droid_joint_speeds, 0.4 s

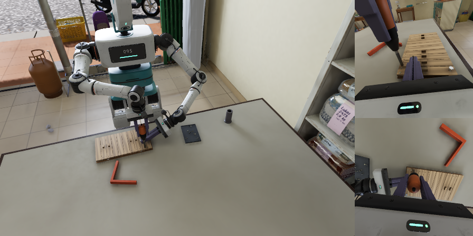R joints 86 7 -89 68 -93 89 -120, 518 -5 898, 0 0 -100, 3 -100 0, 38. L joints 38 37 -67 84 -58 35 -83, 474 -11 794, 16 -91 -39, -98 -18 0, 2. Torso joints 357. Base. Camera 1398 -36 1761, -73 18 -66, 26 97 -2

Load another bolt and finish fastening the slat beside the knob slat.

[0.04, 0.01, 0.02, 0.02, 0.03, 0.04, 0.01, 0.78, 0.00, 0.01, 0.00, 0.01, 0.00, -0.01, 0.00, 1.00, 0.000, 0.000, 0.000, 0.000]
